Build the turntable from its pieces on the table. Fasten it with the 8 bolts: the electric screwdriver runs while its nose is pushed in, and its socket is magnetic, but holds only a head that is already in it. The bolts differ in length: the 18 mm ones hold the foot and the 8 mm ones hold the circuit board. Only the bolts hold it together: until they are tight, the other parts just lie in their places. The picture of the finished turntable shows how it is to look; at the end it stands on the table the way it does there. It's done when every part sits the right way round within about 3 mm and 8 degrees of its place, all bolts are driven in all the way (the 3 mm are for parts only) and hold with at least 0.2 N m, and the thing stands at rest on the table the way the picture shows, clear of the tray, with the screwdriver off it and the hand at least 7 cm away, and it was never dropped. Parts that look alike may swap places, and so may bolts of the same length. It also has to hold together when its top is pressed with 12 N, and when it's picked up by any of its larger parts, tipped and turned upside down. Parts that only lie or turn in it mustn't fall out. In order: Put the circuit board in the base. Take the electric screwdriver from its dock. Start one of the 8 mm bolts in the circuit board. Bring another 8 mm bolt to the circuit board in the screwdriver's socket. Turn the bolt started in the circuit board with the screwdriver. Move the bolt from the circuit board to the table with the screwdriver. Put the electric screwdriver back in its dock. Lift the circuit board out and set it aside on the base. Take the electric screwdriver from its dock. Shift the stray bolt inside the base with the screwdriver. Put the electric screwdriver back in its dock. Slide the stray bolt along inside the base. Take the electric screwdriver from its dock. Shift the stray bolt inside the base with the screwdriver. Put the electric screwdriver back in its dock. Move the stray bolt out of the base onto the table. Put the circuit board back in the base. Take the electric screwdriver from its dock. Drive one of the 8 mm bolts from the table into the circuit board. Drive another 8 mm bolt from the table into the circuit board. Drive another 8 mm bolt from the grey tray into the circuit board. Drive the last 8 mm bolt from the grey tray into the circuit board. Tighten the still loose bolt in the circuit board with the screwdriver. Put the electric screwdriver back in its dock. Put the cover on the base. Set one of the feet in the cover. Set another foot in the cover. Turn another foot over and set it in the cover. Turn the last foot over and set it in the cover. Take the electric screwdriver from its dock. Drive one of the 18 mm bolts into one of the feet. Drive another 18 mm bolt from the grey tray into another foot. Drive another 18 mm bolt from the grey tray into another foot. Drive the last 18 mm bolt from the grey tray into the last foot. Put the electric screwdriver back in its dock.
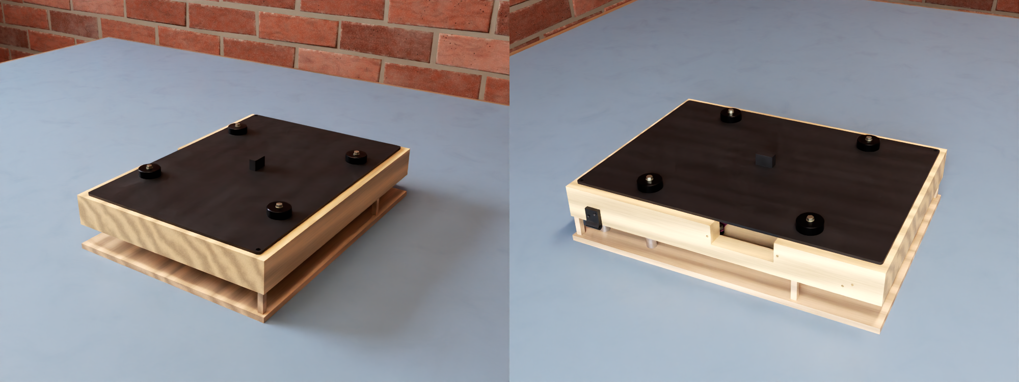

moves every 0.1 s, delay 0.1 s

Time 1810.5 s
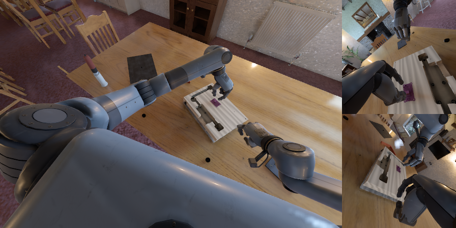C562 R584630289519598509482494598001t517534607i525559609m506544575r487540567e623528206 L566629346500600500418500557006t517471624i525440625m506456575r487460567e473586318 E521562

Lt501482494i498521491m500500497r500500497
Lt503474490i498525487m500500497
L500500500t502481493i499516491m500500497r500500497
Lt502486495i499511494m500500497r500500497
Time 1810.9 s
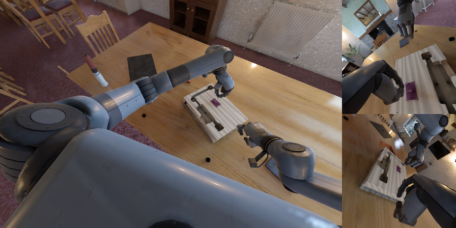C562 R584630289519598509482494598001t517534607i525559609m506544575r487540567e623529207 L567629347501600500417501556000t516461620i524453621m506456571r487460564e474585318 E521562

Lt503488496i499510495m500500497r500500497
L500500500t503491497i500507497m500500497r500500497
Lt501505503i501489504m500500505r500500505
hold
